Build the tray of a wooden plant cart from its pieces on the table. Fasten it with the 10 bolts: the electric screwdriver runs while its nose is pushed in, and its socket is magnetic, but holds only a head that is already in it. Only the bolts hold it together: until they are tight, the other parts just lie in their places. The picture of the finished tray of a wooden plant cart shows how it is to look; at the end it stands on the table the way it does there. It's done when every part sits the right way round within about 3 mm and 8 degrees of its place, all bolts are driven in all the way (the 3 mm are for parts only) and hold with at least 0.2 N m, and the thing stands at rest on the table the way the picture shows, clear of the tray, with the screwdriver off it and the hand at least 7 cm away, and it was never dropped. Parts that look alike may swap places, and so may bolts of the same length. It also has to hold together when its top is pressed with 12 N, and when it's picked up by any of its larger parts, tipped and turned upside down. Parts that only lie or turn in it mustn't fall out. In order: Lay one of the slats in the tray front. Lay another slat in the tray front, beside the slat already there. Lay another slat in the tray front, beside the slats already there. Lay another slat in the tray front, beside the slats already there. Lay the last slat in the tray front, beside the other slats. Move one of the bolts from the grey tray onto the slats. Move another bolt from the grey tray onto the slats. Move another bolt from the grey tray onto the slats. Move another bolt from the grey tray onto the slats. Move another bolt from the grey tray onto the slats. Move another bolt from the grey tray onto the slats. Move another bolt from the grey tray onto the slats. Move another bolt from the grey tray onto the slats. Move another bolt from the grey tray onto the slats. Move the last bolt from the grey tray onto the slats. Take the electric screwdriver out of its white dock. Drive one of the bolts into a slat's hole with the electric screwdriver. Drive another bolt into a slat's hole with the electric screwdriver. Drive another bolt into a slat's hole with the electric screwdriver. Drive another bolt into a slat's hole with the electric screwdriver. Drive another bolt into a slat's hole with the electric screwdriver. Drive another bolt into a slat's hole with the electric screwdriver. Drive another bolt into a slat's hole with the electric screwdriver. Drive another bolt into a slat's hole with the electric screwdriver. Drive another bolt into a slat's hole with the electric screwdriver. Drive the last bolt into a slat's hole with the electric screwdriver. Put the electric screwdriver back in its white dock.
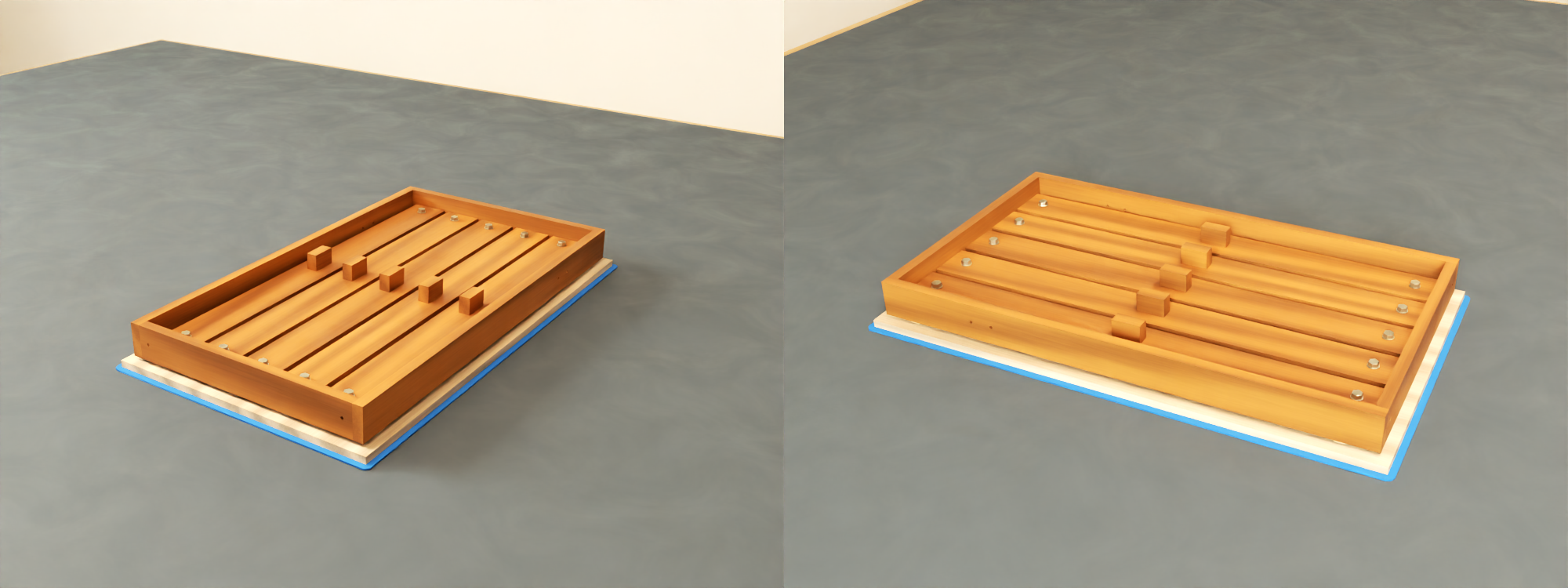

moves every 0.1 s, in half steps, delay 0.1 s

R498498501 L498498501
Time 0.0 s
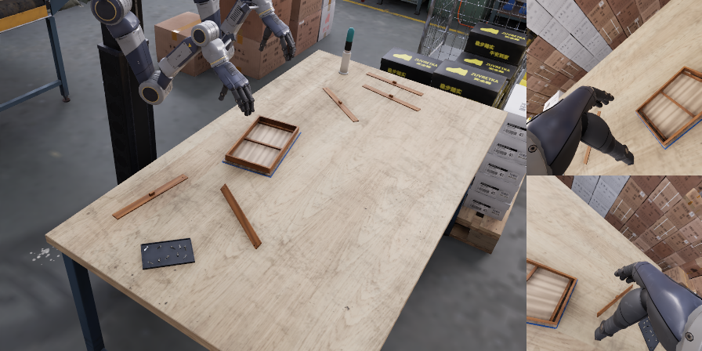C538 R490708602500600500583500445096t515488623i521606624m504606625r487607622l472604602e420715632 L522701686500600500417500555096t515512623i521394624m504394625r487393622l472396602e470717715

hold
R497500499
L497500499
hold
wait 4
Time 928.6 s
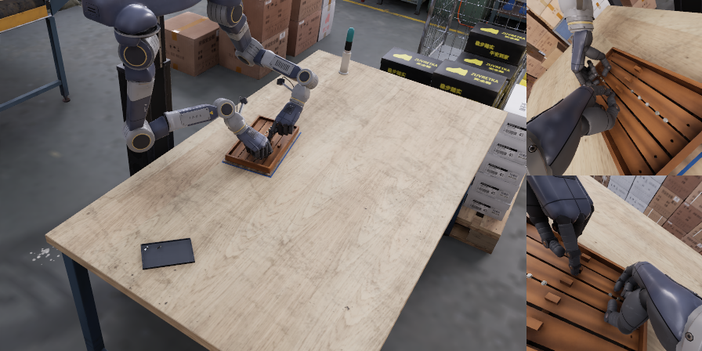C538 R513775624511598516592496461007t518531607i518563607m507543575r490540566l479539560e411736592 L534771653500600500561500579000t533422594i529390621m506459564r490462558l478462555e499719724

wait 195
L499498498
hold
hold
L497498499
hold
hold
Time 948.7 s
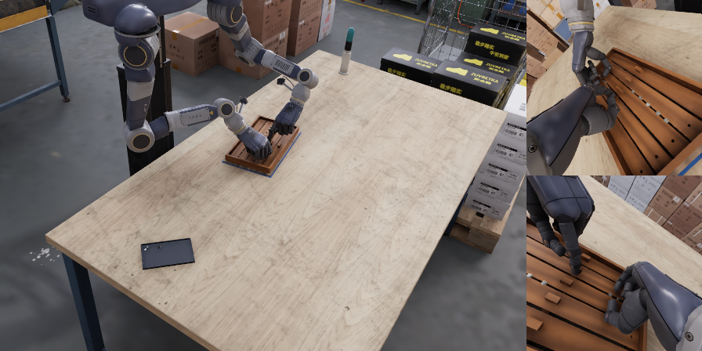C538 R513775624511598516592496461007t518531607i518563607m507543575r490540566l479539560e411736592 L534771653500600500561500579000t533422594i529390621m506459564r490462558l478462555e499719724

hold
hold
hold
hold
hold
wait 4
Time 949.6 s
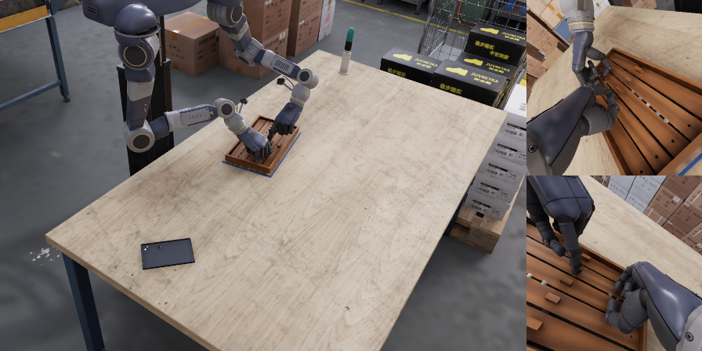C538 R513775624511598516592496461007t518531607i518563607m507543575r490540566l479539560e411736592 L534771653500600500561500579000t533422594i529390621m506459564r490462558l478462555e499719724

hold
hold
hold
hold
hold
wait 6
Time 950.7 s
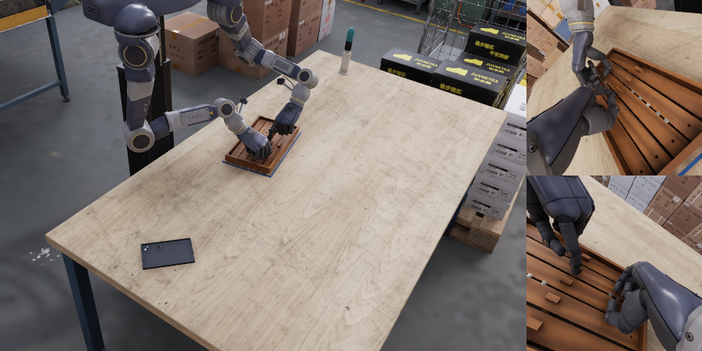C538 R513775624511598516592496461007t518531607i518563607m507543575r490540566l479539560e411736592 L534771653500600500561500579000t533422594i529390621m506459564r490462558l478462555e499719724

hold
hold
hold
hold
hold
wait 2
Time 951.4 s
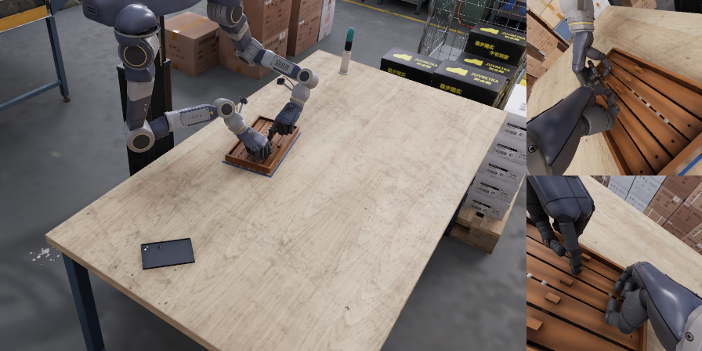C538 R513775624511598516592496461007t518531607i518563607m507543575r490540566l479539560e411736592 L534771653500600500561500579000t533422594i529390621m506459564r490462558l478462555e499719724

hold
hold
hold
hold
hold
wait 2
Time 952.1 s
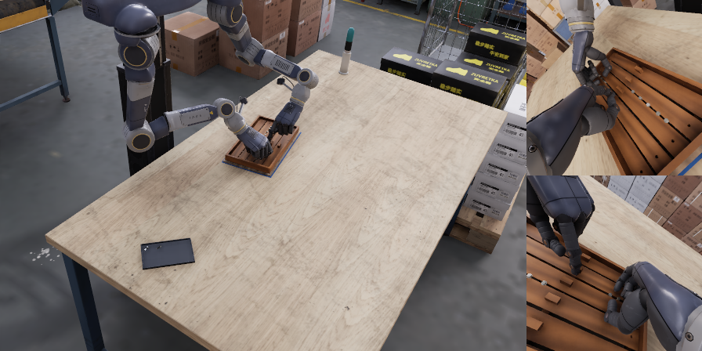C538 R513775624511598516592496461007t518531607i518563607m507543575r490540566l479539560e411736592 L534771653500600500561500579000t533422594i529390621m506459564r490462558l478462555e499719724

hold
hold
hold
hold
hold
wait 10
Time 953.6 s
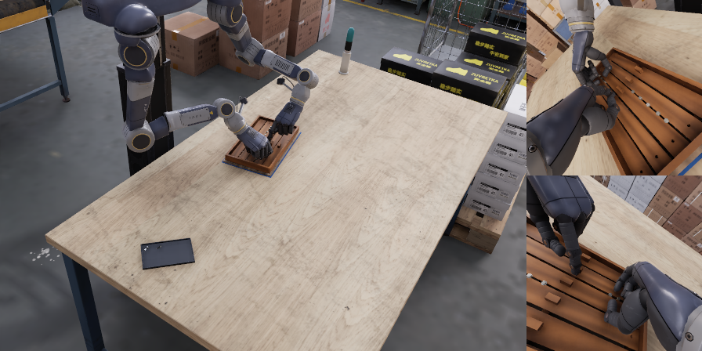C538 R513775624511598516592496461007t518531607i518563607m507543575r490540566l479539560e411736592 L534771653500600500561500579000t533422594i529390621m506459564r490462558l478462555e499719724

hold
hold
hold
hold
hold
hold
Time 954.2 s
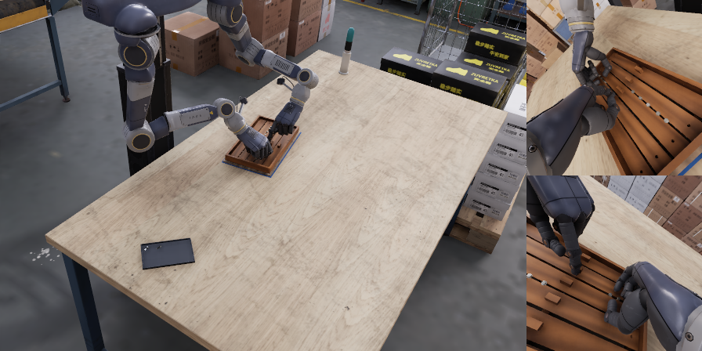C538 R513775624511598516592496461007t518531607i518563607m507543575r490540566l479539560e411736592 L534771653500600500561500579000t533422594i529390621m506459564r490462558l478462555e499719724

hold
hold
hold
hold
hold
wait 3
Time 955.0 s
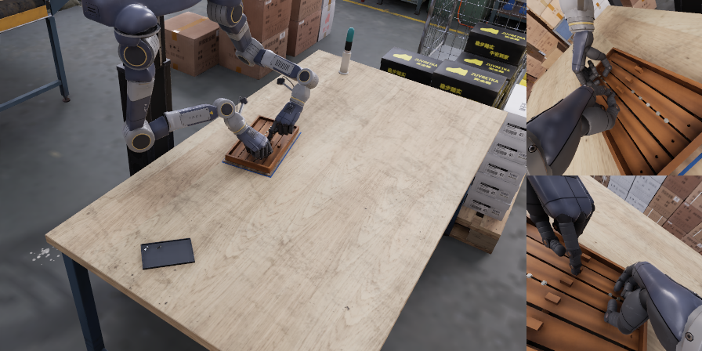C538 R513775624511598516592496461007t518531607i518563607m507543575r490540566l479539560e411736592 L534771653499600500561500579000t533422594i529390621m506459564r490462558l478462555e499719724

hold
hold
hold
hold
hold
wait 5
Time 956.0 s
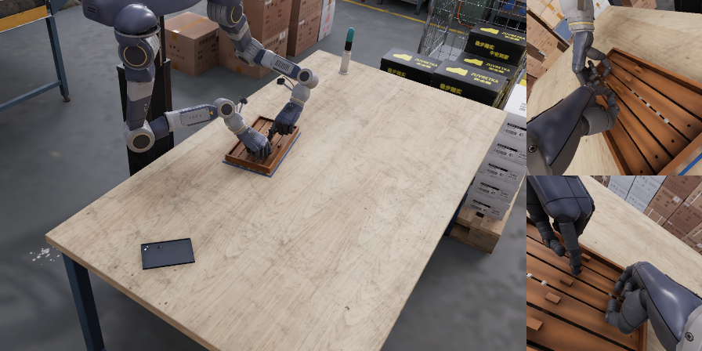C538 R513775624511598516592496461007t518531607i518563607m507543575r490540566l479539560e411736592 L534771653499600500561500579000t533422594i529390621m506459564r490462558l478462555e499719724

hold
hold
hold
hold
hold
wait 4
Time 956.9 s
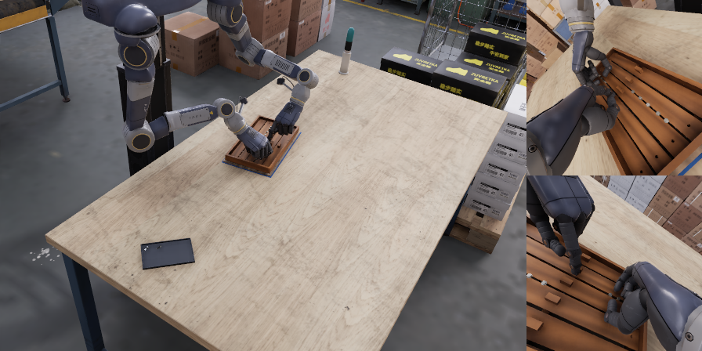C538 R513775624511598516592496461007t518531607i518563607m507543575r490540566l479539560e411736592 L534771653500600500561500579000t533422594i529390621m506459564r490462558l478462555e499719724

hold
hold
hold
hold
hold
hold
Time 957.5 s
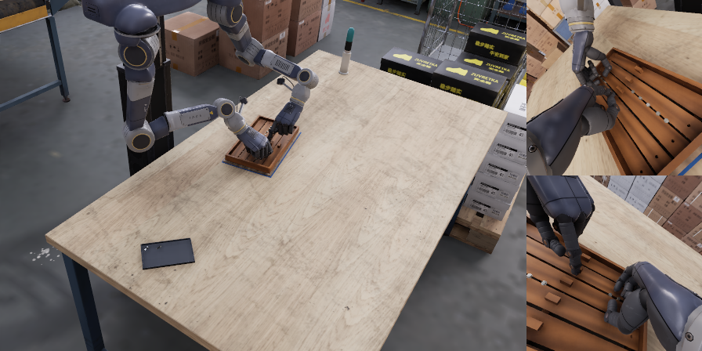C538 R513775624511598516592496461007t518531607i518563607m507543575r490540566l479539560e411736592 L534771653500600500561500579000t533422594i529390621m506459564r490462558l478462555e499719724

hold
hold
hold
hold
hold
hold
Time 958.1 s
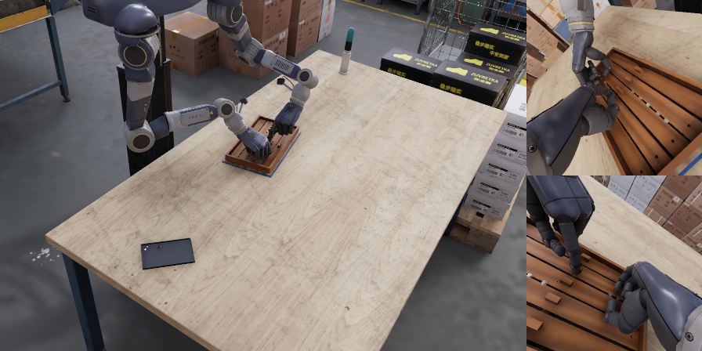C538 R513775624511598516592496461007t518531607i518563607m507543575r490540566l479539560e411736592 L534771653499600500561500579000t533422594i529390621m506459564r490462558l478462555e499719724

hold
hold
hold
hold
hold
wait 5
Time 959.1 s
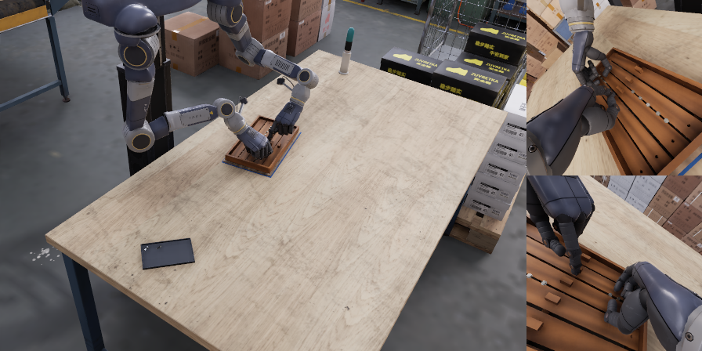C538 R513775624511598516592496461007t518531607i518563607m507543575r490540566l479539560e411736592 L534771653500600500561500579000t533422594i529390621m506459564r490462558l478462555e499719724

hold
hold
hold
hold
hold
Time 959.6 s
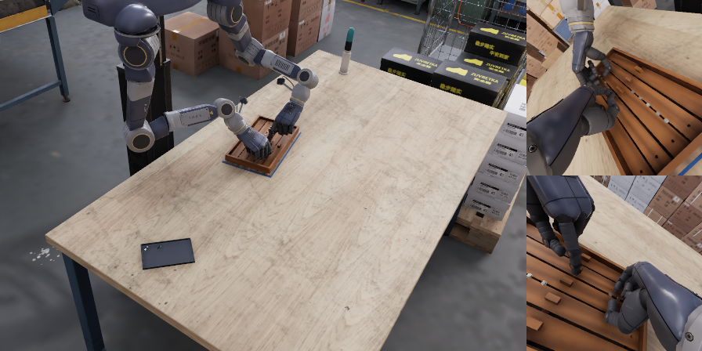C538 R513775624511598516592496461007t518531607i518563607m507543575r490540566l479539560e411736592 L534771653500600500561500579000t533422594i529390621m506459564r490462558l478462555e499719724

hold
hold
hold
hold
hold
hold
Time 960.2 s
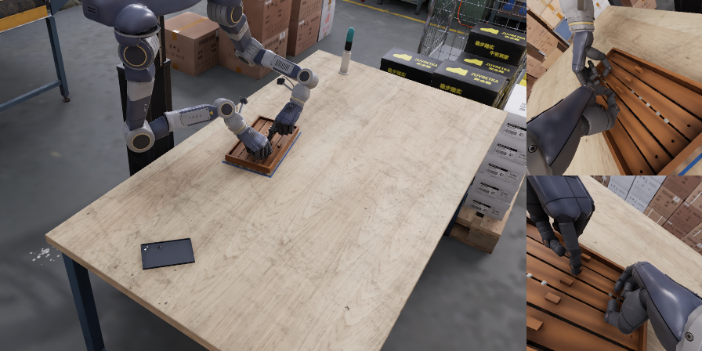C538 R513775624511598516592496461007t518531607i518563607m507543575r490540566l479539560e411736592 L534771653499600500561500579000t533422594i529390621m506459564r490462558l478462555e499719724

hold
hold
hold
hold
hold
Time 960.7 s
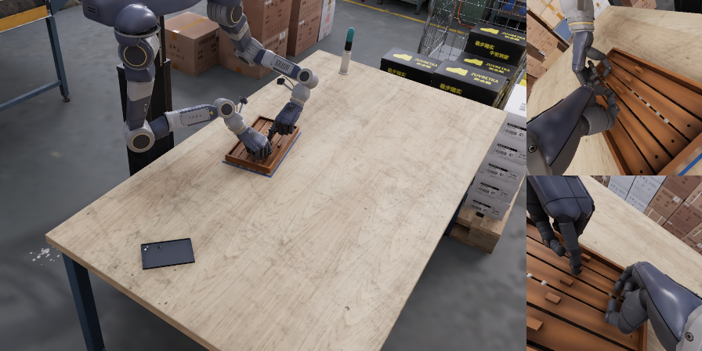C538 R513775624511598516592496461007t518531607i518563607m507543575r490540566l479539560e411736592 L534771653499600500561500579000t533422594i529390621m506459564r490462558l478462555e499719724

hold
hold
hold
hold
hold
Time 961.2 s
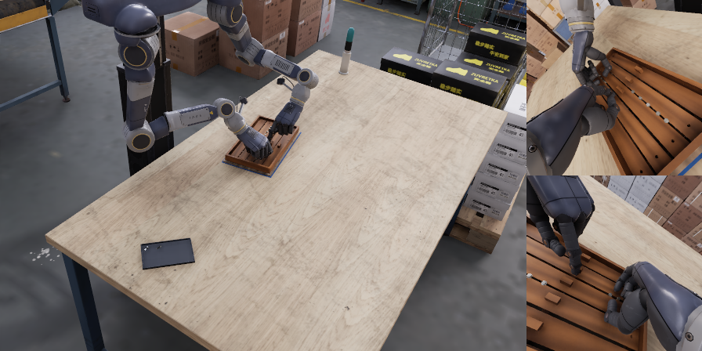C538 R513775624511598516592496461007t518531607i518563607m507543575r490540566l479539560e411736592 L534771653499600500561500579000t533422594i529390621m506459564r490462558l478462555e499719724

hold
hold
hold
hold
hold
hold
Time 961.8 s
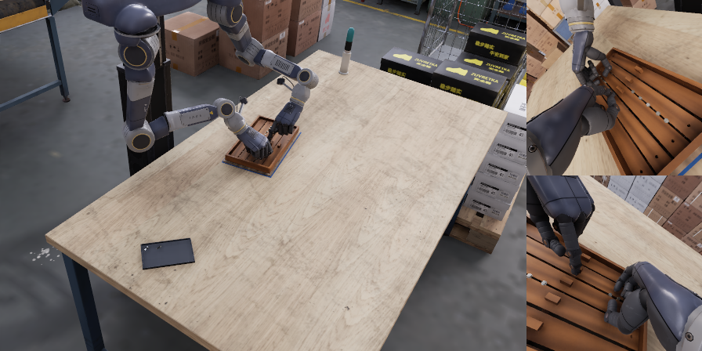C538 R513775624511598516592496461007t518531607i518563607m507543575r490540566l479539560e411736592 L534771653500600500561500579000t533422594i529390621m506459564r490462558l478462555e499719724

hold
hold
hold
hold
hold
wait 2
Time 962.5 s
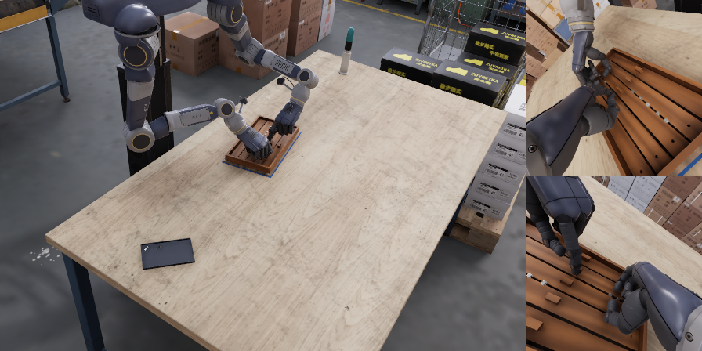C538 R513775624511598516592496461007t518531607i518563607m507543575r490540566l479539560e411736592 L534771653499600500561500579000t533422594i529390621m506459564r490462558l478462555e499719724

hold
hold
hold
hold
hold
hold
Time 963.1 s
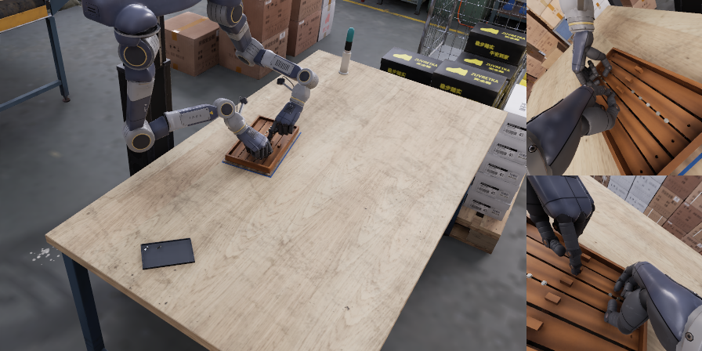C538 R513775624511598516592496461007t518531607i518563607m507543575r490540566l479539560e411736592 L534771653500600500561500579000t533422594i529390621m506459564r490462558l478462555e499719724

hold
hold
hold
hold
hold
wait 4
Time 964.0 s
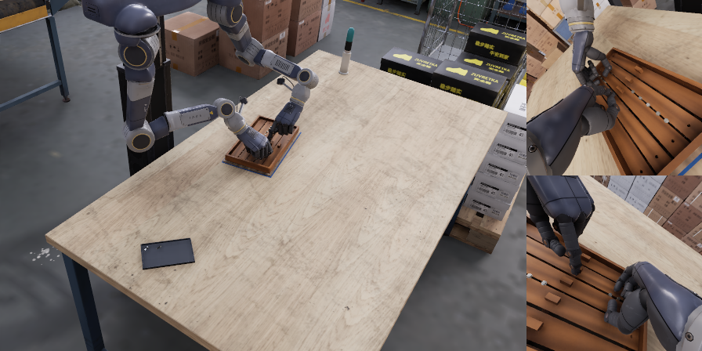C538 R513775624511598516592496461007t518531607i518563607m507543575r490540566l479539560e411736592 L534771653500600500561500579000t533422594i529390621m506459564r490462558l478462555e499719724

hold
hold
hold
hold
hold
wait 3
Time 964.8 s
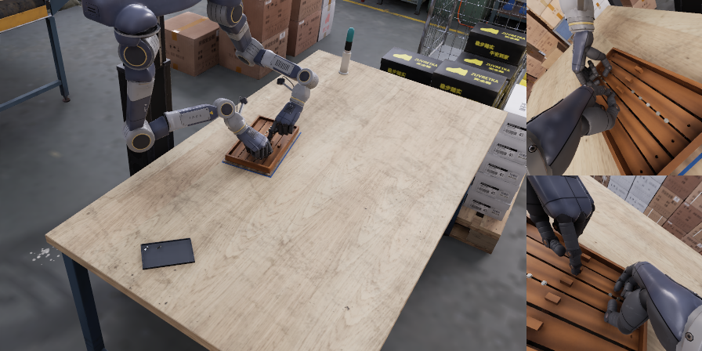C538 R513775624511598516592496461007t518531607i518563607m507543575r490540566l479539560e411736592 L534771653499600500561500579000t533422594i529390621m506459564r490462558l478462555e499719724

hold
hold
hold
hold
hold
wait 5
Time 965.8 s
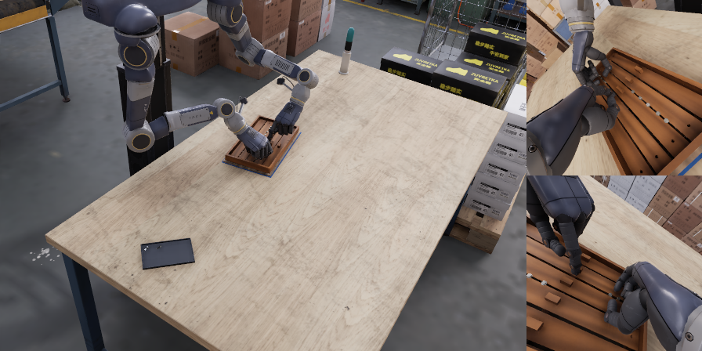C538 R513775624511598516592496461007t518531607i518563607m507543575r490540566l479539560e411736592 L534771653499600500561500579000t533422594i529390621m506459564r490462558l478462555e499719724

hold
hold
hold
hold
hold
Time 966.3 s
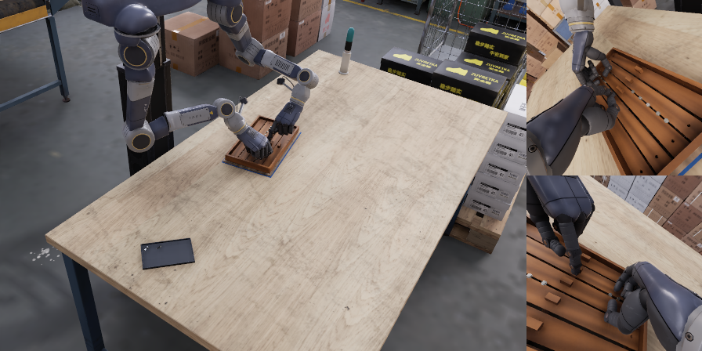C538 R513775624511598516592496461007t518531607i518563607m507543575r490540566l479539560e411736592 L534771653500600500561500579000t533422594i529390621m506459564r490462558l478462555e499719724

hold
hold
hold
hold
hold
hold
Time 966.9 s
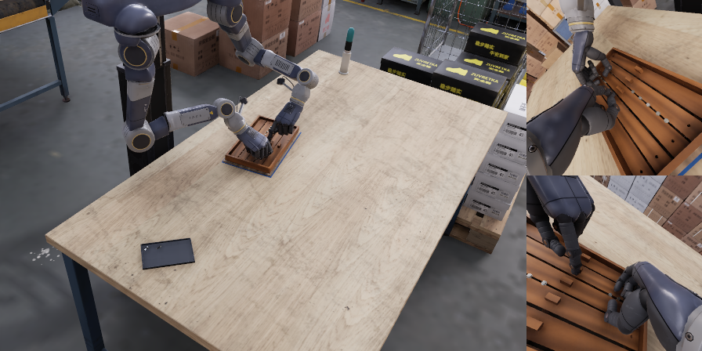C538 R513775624511598516592496461007t518531607i518563607m507543575r490540566l479539560e411736592 L534771653500600500561500579000t533422594i529390621m506459564r490462558l478462555e499719724

hold
hold
hold
hold
hold
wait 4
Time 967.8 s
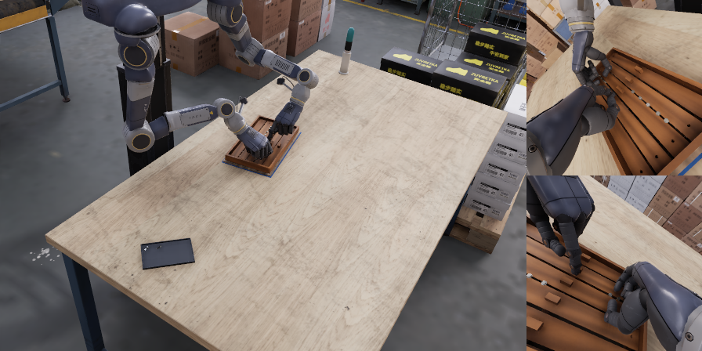C538 R513775624511598516592496461007t518531607i518563607m507543575r490540566l479539560e411736592 L534771653500600500561500579000t533422594i529390621m506459564r490462558l478462555e499719724

hold
hold
hold
L499498498
hold
hold
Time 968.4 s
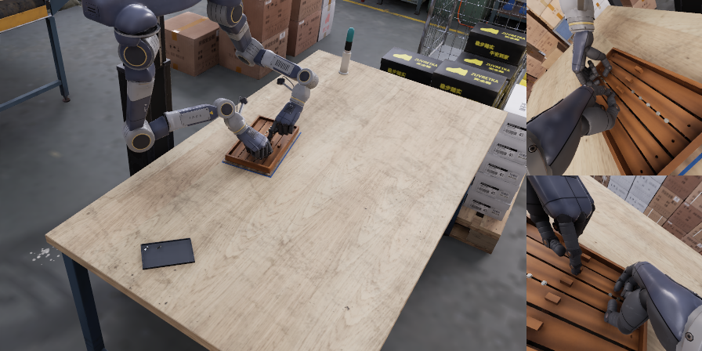C538 R513775624511598516592496461007t518531607i518563607m507543575r490540566l479539560e411736592 L534771653500600500561500579000t533422594i529390621m506459564r490462558l478462555e499719724

hold
hold
L500496500
hold
L497498499
hold
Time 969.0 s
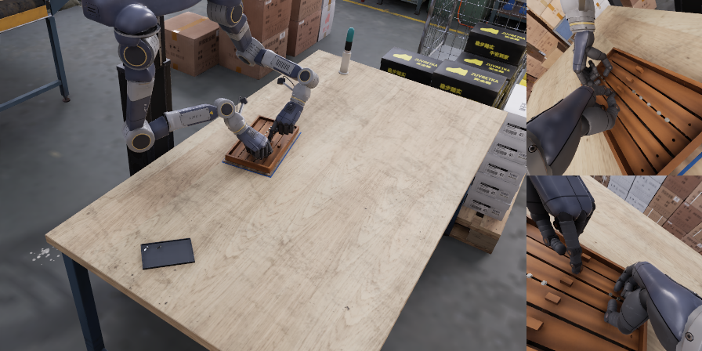C538 R513775624511598516592496461007t518531607i518563607m507543575r490540566l479539560e411736592 L535770653500600500561500579000t533422594i529390621m506459564r490462558l478462555e500719724

hold
hold
hold
hold
hold
hold
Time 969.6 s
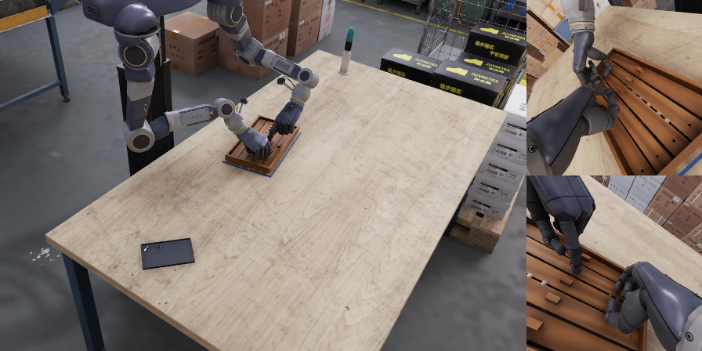C538 R513775624511598516592496461007t518531607i518563607m507543575r490540566l479539560e411736592 L535770653500600500561500579000t533422594i529390621m506459564r490462558l478462555e499719724

hold
hold
hold
hold
hold
hold
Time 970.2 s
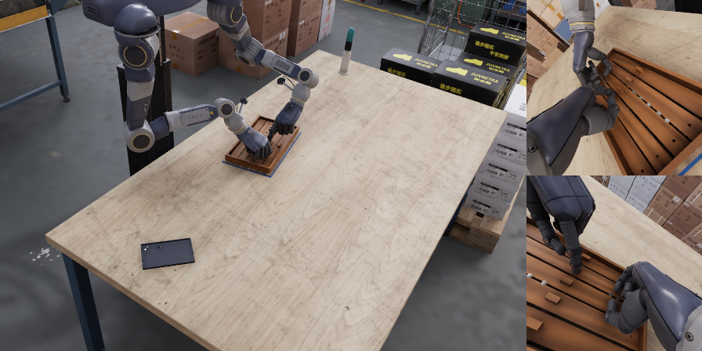C538 R513775624511598516592496461007t518531607i518563607m507543575r490540566l479539560e411736592 L535770653499600500561500579000t533422594i529390621m506459564r490462558l478462555e499719724

hold
hold
hold
hold
hold
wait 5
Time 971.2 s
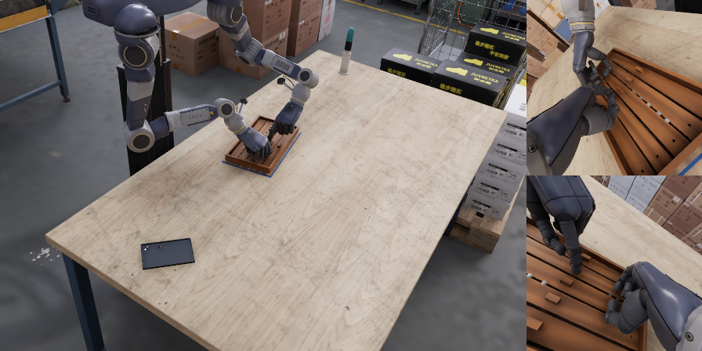C538 R513775624511598516592496461007t518531607i518563607m507543575r490540566l479539560e411736592 L535770653499600500561500579000t533422594i529390621m506459564r490462558l478462555e499719724

hold
hold
hold
hold
hold
hold
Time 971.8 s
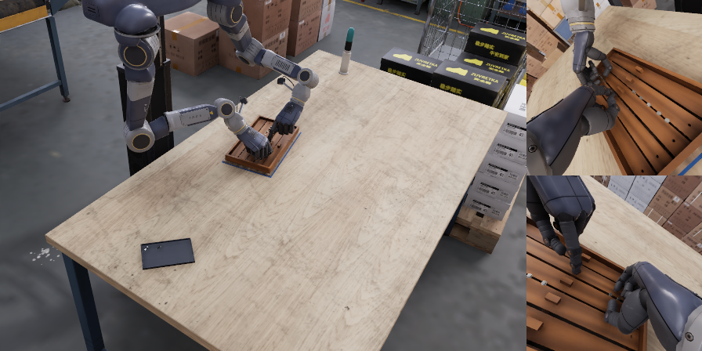C538 R513775624511598516592496461007t518531607i518563607m507543575r490540566l479539560e411736592 L535770653499600500561500579000t533422594i529390621m506459564r490462558l478462555e499719724

hold
hold
hold
hold
hold
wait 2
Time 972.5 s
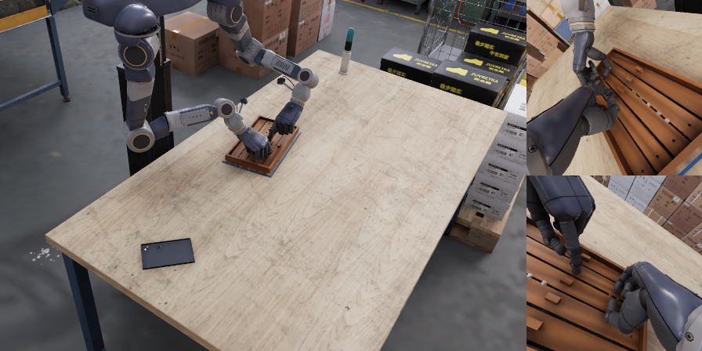C538 R513775624511598516592496461007t518531607i518563607m507543575r490540566l479539560e411736592 L535770653499600500561500579000t533422594i529390621m506459564r490462558l478462555e499719724

hold
hold
hold
hold
hold
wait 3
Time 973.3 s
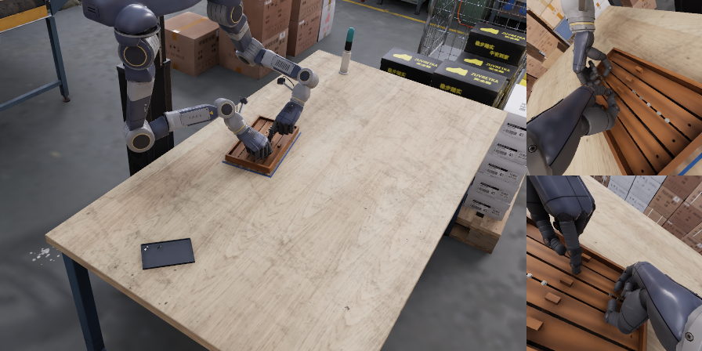C538 R513775624511598516592496461007t518531607i518563607m507543575r490540566l479539560e411736592 L535770653499600500561500579000t533422594i529390621m506459564r490462558l478462555e499719724

hold
hold
hold
hold
hold
hold
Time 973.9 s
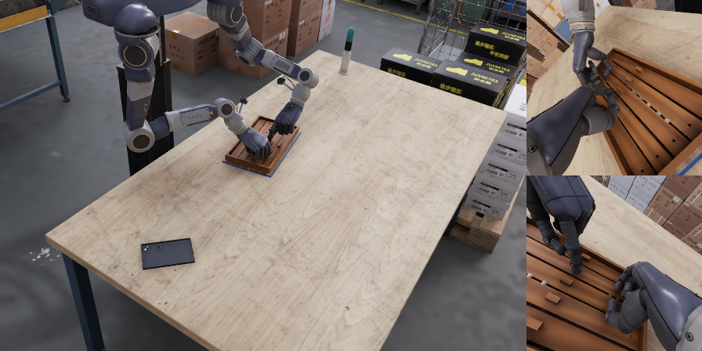C538 R513775624511598516592496461007t518531607i518563607m507543575r490540566l479539560e411736592 L535770653499600500561500579000t533422594i529390621m506459564r490462558l478462555e499719724

hold
hold
hold
hold
hold
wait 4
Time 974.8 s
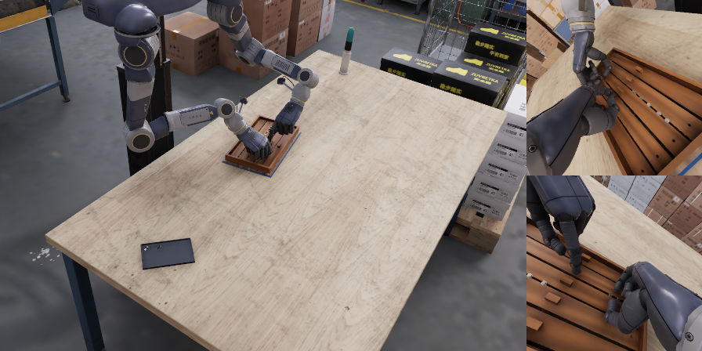C538 R513775624511598516592496461007t518531607i518563607m507543575r490540566l479539560e411736592 L535770653499600500561500579000t533422594i529390621m506459564r490462558l478462555e499719724

hold
hold
hold
hold
hold
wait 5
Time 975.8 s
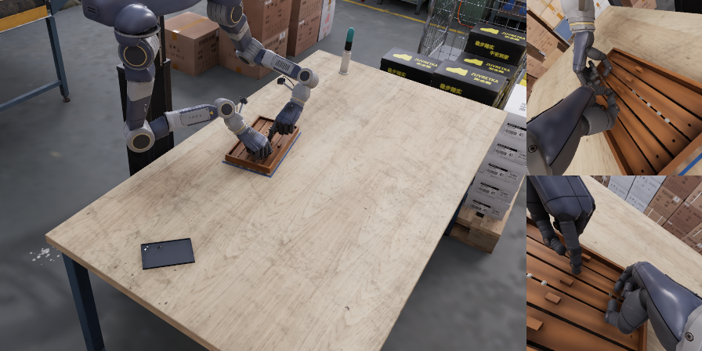C538 R513775624511598516592496461007t518531607i518563607m507543575r490540566l479539560e411736592 L535770653499600500561500579000t533422594i529390621m506459564r490462558l478462555e499719724

hold
hold
hold
hold
hold
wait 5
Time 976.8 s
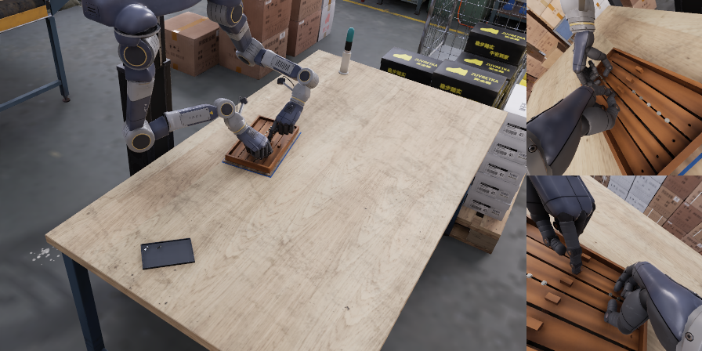C538 R513775624511598516592496461007t518531607i518563607m507543575r490540566l479539560e411736592 L535770653499600500561500579000t533422594i529390621m506459564r490462558l478462555e499719724

hold
hold
hold
hold
hold
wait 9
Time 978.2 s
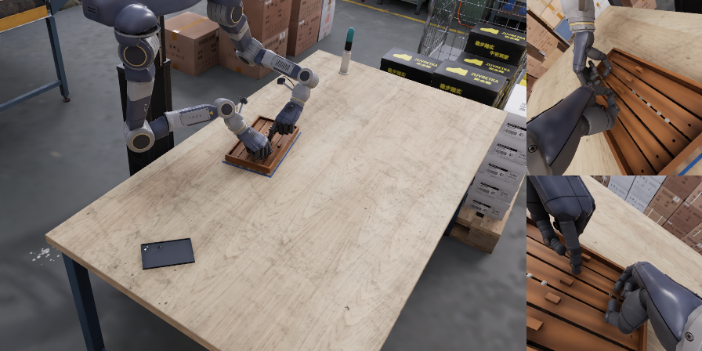C538 R513775624511598516592496461007t518531607i518563607m507543575r490540566l479539560e411736592 L535770653499600500561500579000t533422594i529390621m506459564r490462558l478462555e499719724

hold
hold
hold
hold
hold
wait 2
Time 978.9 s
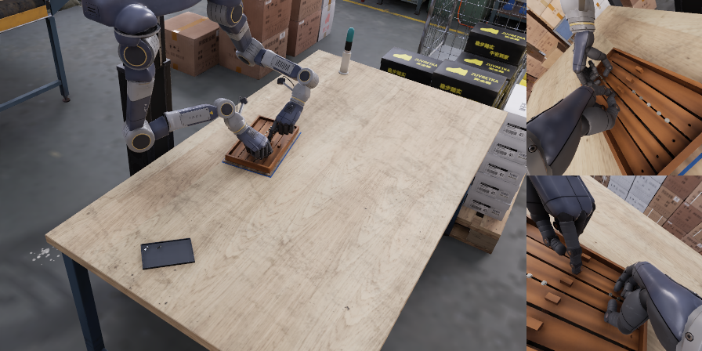C538 R513775624511598516592496461007t518531607i518563607m507543575r490540566l479539560e411736592 L535770653499600500561500579000t533422594i529390621m506459564r490462558l478462555e499719724

hold
hold
hold
hold
hold
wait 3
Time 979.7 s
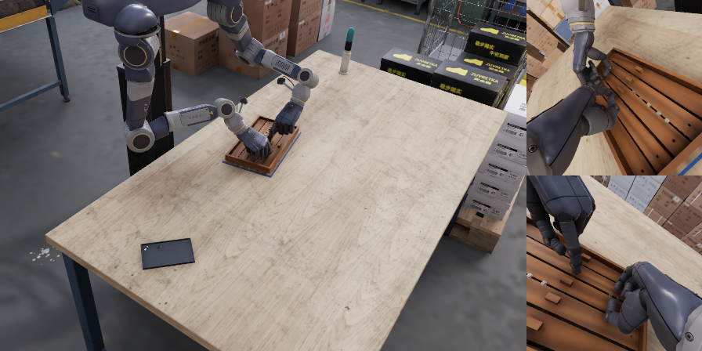C538 R513775624511598516592496461007t518531607i518563607m507543575r490540566l479539560e411736592 L535770653499600500561500579000t533422594i529390621m506459564r490462558l478462555e499719724

hold
hold
hold
hold
hold
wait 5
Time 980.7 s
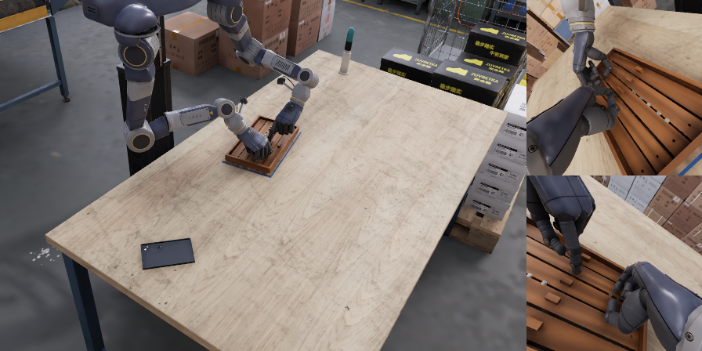C538 R513775624511598516592496461007t518531607i518563607m507543575r490540566l479539560e411736592 L535770653499600500561500579000t533422594i529390621m506459564r490462558l478462555e499719724

hold
hold
hold
hold
hold
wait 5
